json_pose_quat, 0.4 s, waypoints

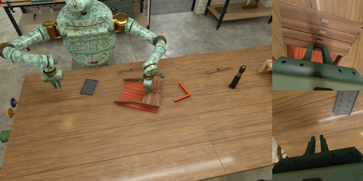R 470 -229 162, 1 1 -100, 0 100 1, 17. L 542 346 90, 0 0 -100, 91 -42 0, 30. Base. Camera 1341 106 1068, -63 12 -77, 19 98 0
{"right": {"position": [0.470, -0.229, 0.162], "rotation": [0.003, 0.000, 1.000, 0.003], "gripper": 0.017}, "left": {"position": [0.542, 0.346, 0.090], "rotation": [0.000, 0.843, 0.537, -0.001], "gripper": 0.030}, "base": [0.000, 0.000, 0.000]}

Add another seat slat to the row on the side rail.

{"left": {"position": [0.542, 0.346, 0.093], "rotation": [-0.001, 0.843, 0.537, -0.001], "gripper": 0.028}}
